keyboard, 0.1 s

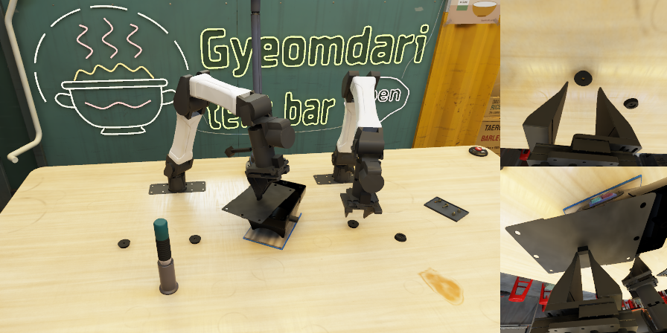R 29 611 930, 21 97 -14, 54 0 84, 17. L 325 719 975, -1 99 -11, 100 0 -7, 52. Camera 761, 0 49 87, 100 -1 0

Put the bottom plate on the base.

R> d6 f2 w4 q1 x10
